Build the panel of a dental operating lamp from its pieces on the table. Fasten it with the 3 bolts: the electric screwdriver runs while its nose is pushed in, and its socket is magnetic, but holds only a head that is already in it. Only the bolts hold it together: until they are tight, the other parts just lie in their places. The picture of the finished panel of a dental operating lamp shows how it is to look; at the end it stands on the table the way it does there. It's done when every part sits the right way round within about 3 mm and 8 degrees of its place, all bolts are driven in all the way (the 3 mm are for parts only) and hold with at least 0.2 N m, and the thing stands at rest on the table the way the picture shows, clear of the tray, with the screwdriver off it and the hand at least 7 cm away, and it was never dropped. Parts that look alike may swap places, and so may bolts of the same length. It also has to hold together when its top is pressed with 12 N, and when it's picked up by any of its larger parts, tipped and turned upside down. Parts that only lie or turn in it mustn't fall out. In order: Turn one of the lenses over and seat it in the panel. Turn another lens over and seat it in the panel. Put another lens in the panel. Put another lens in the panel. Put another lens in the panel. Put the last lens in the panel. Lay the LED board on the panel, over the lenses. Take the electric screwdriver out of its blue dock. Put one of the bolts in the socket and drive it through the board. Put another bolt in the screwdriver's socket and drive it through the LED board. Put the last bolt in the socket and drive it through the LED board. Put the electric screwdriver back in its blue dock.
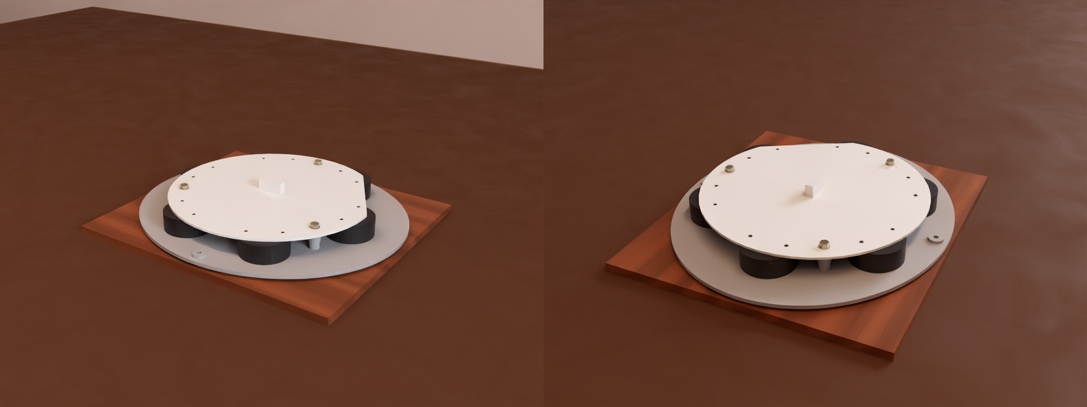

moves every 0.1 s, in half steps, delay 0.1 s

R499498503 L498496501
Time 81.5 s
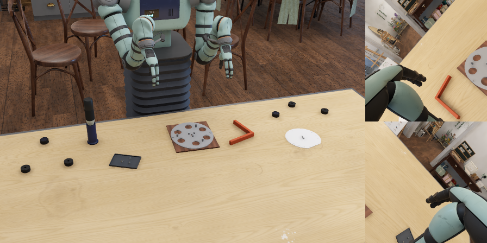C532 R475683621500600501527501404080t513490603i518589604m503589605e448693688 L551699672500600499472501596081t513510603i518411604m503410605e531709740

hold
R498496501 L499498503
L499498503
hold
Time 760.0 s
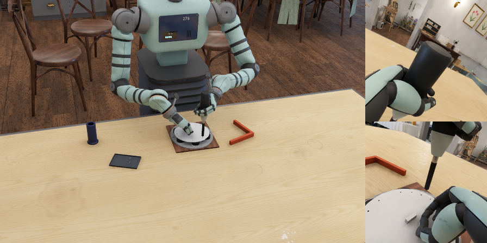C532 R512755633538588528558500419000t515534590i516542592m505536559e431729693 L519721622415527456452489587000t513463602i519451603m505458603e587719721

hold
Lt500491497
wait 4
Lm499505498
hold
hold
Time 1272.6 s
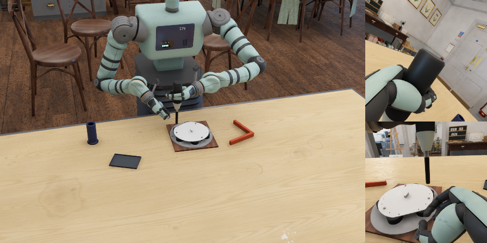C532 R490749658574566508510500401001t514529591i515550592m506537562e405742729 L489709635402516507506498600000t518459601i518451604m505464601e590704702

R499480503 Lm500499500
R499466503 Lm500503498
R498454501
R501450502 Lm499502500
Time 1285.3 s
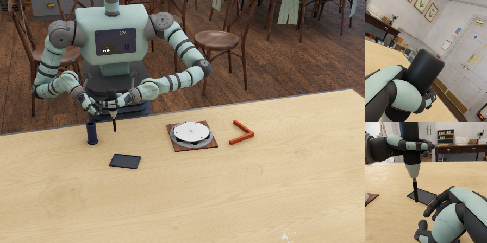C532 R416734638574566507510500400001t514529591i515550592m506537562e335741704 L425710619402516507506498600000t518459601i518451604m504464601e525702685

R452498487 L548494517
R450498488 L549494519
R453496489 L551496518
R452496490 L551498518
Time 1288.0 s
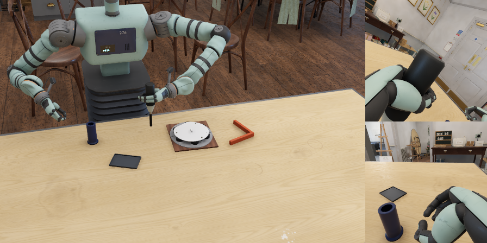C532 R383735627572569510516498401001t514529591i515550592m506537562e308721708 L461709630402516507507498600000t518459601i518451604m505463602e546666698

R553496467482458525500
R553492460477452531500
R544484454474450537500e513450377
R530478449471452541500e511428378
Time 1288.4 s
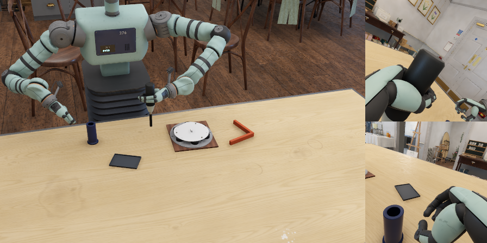C532 R394735619551584520549491413001t514529591i515550592m506537562e310717686 L461709629402516507507498600000t518459601i518451604m505463602e546666698

R512472443470454542500e513418391
R495464439470462542500e515416411
R482458441474470537500e514418431 L499494503m500502499
R477458451479478531500e512430450
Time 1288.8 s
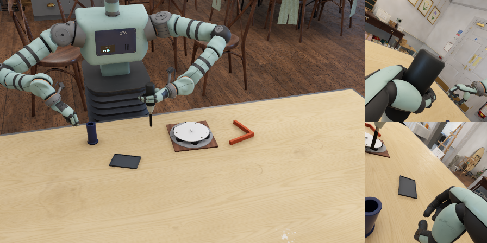C532 R395729605516598511576494435001t514529591i515550592m506537562e312700663 L461709629402516507507498600000t518459601i518451604m505463602e546666698

R479462462484484524500e510448466
R485472476488492515500 Lm499501499
R492488491494498506500 Lm499500500
R497494499 Lm499501499
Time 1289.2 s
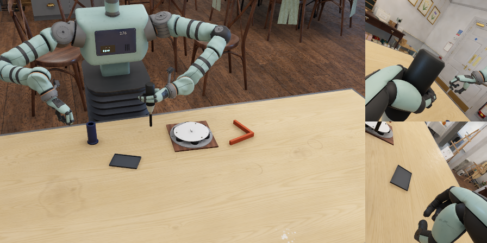C532 R390723597500600501583500444001t514529591i515550592m506537562e314688656 L461709629402516507507498600000t518459601i518451604m505463601e546666698

Lm500503498
Lm500504497
Lm500503498
Lm500500501
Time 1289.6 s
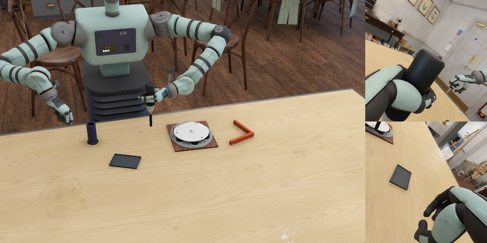C532 R390723597500600501583500444001t514529591i515550592m506537562e314688655 L461709629402516507507498600000t518459601i518451604m505464600e546666698

hold
Lt502489495m500499501
Lm499501499
hold
Lm500503498
Lm500504498
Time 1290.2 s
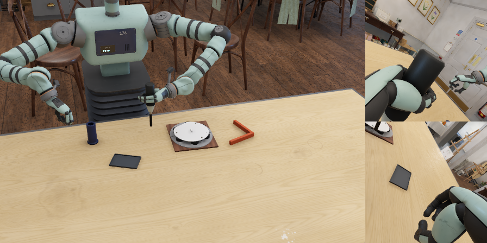C532 R390723597500600501583500444001t514529591i515550592m506537562e314688655 L461709629402516507507498600000t518459601i518451604m504463601e546666698

hold
Lm500499501
hold
hold
Lm499501499
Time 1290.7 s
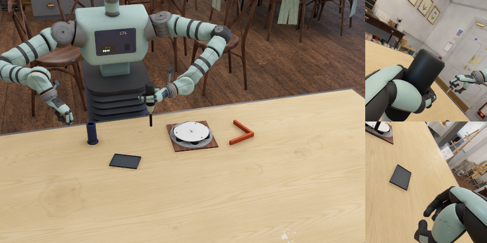C532 R390723597500600501583500444001t514529591i515550592m506537562e314688656 L461709629402516507507498600000t518459601i518451604m505463601e546666698

Lm499502499
Lm499503498
Lm500504498
Lm500504497
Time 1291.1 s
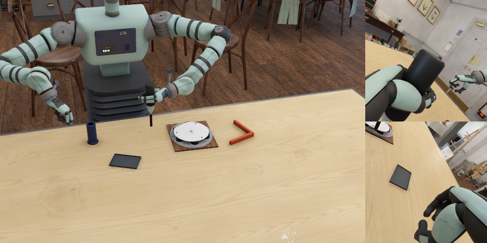C532 R390723597500600501583500444001t514529591i515550592m506537562e314688656 L461709629402516507507498600000t518459601i518451604m504463601e546666698

Lm500503498
Lm500500501
hold
Lm500499501
Lm500501499
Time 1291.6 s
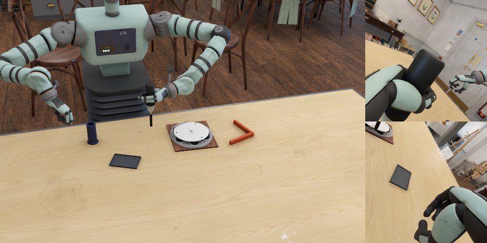C532 R390723597500600501583500444001t514529591i515550592m506537562e314688656 L461709629402516507507498600000t518459601i518451604m505464601e546666698

Lm500503498
Lm500502499
Lm500501500
Lm500499501
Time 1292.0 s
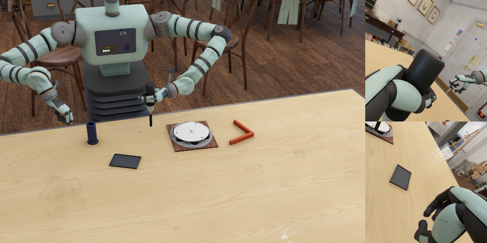C532 R390723597500600501583500444001t514529591i515550592m506537562e314688656 L461709629402516507507498600000t518459601i518451604m505464601e546666698

hold
Lm499501500
Lm499502499
Lm499503498
Lm500504497
Lm500504497
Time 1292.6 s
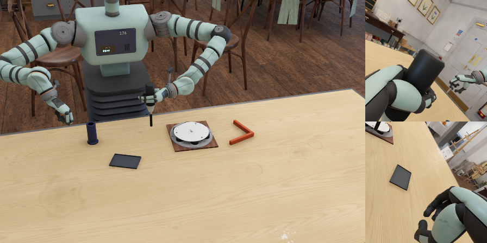C532 R390723597500600501583500444001t514529591i515550592m506537562e314688656 L461709629402516507507498600000t518459601i518451604m504463602e546666698

Lm500502499
Lm500499501
Lm500500501
Lm500501500
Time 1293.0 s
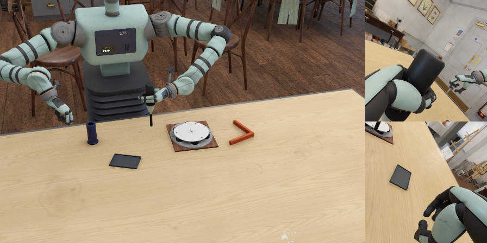C532 R390723597500600501583500444001t514529591i515550592m506537562e314688656 L461709629402516507507498600000t518459601i518451604m505464601e546666698

hold
Lm500503498
Lm500502499
Lm499501500
L492494503m499499500
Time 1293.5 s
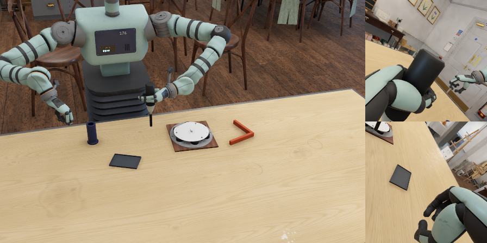C532 R390723597500600501583500444001t514529591i515550592m506537562e314688656 L461709629402516507507498600000t518459601i518451604m505464601e546666698

L482492502499502498500m499500500
L462488503499504498500m500504498
L440484502499504498500m500505497
L424480502499506498500m500504498
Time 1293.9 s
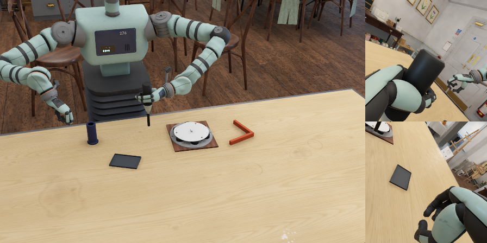C532 R390723597500600501583500444001t514529591i515550592m506537562e314688656 L457708629402516508508498600000t518458601i518451604m505463601e545667696

L414478501497506499500m499500500
L409478502497506499500m500502499
L411478504499506498500
L411478504499506498500m500504497
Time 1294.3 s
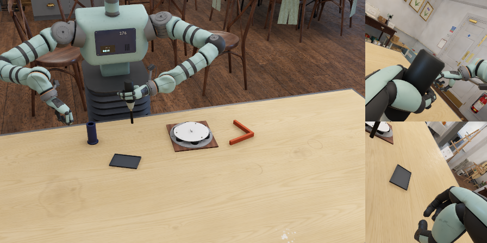C532 R390723597500600501583500444001t514529591i515550592m506537562e314688655 L438705629402516513513499599000t518459601i518451604m504464601e539675689

L412478505497506499500
L414476501497506499500m500502499
L414474497498506501500m500499501
L415478499498504501500m500498502
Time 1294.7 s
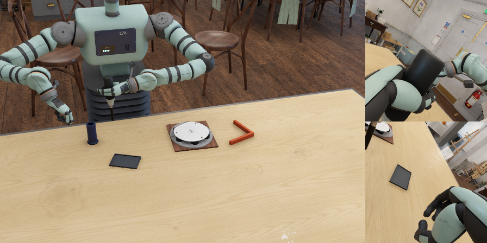C532 R390723597500600501583500444001t514529591i515550592m506537562e314688655 L418701629403517519519500598000t518459601i518451604m504466599e527695683

L421484502497504499500
L442496501m500502499
L463506502499502498500m500503498
L483510503
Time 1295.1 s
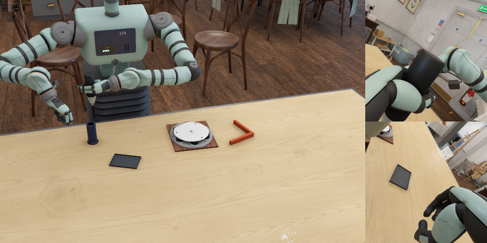C532 R390723597500600501583500444001t514529591i515550592m506537562e314688655 L401699628404517522523501597000t518459601i518451604m505463601e512701676

L497510502m500501500
Lm500499501
L502498503
Lm499501500
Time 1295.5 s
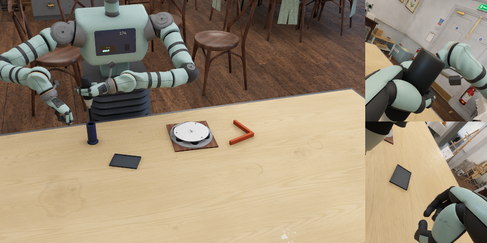C532 R390723597500600501583500444001t514529591i515550592m506537562e314688655 L399701628404517523524501597000t518459601i518451604m505463601e510702676

Lm499502499
L500496504m499503498
Lm500504497
Lm500505497
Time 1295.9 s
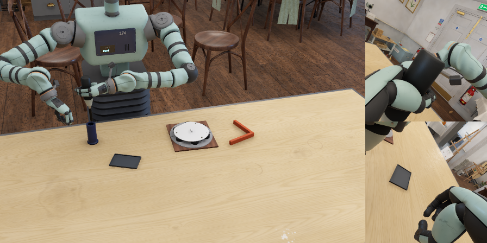C532 R390723597500600501583500444001t514529591i515550592m506537562e314688655 L399701628404517523523501597000t518459601i518451604m504463601e510703676

Lm500504498
Lm500501500
Lm500499501
hold
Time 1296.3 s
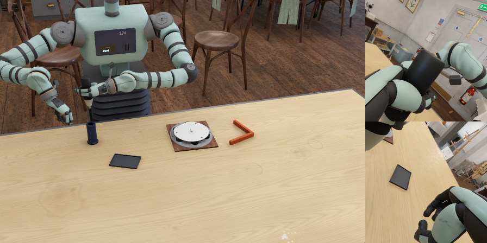C532 R390723597500600501583500444001t514529591i515550592m506537562e314688655 L399701628404517523523501597000t518459601i518451604m504465600e510703676

hold
Lm500502498
Lm500503498
Lm500502499
Lm500500501
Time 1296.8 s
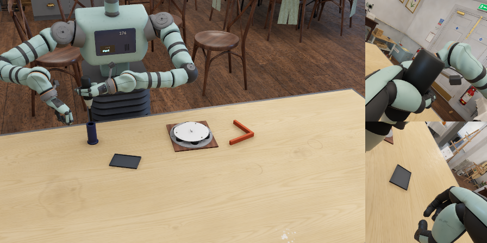C532 R390723597500600501583500444001t514529591i515550592m506537562e314688655 L399701628404517523523501597000t518459601i518451604m505464600e510703676

Lm500499501
hold
Lm500502499
hold
hold
